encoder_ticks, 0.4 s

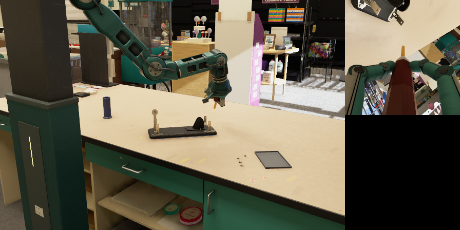R joints 35 36 66 10 -86 -80, 616 -215 175, 67 46 -58, 30 55 78, 24, tips 0 -22 151, 18 11 151, -16 9 151. Torso joints 728. Base. Camera -717 -969 543, 76 58 -28, 60 -80 -1
2447,2454,2800,2167,1068,1137,24,0,-22,151,18,11,151,-16,9,151,728,0,0,2048

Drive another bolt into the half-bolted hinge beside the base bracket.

2392,2502,2785,2074,1056,1009,9,-1,4,138,0,-13,137,1,-13,137,728,0,0,2048
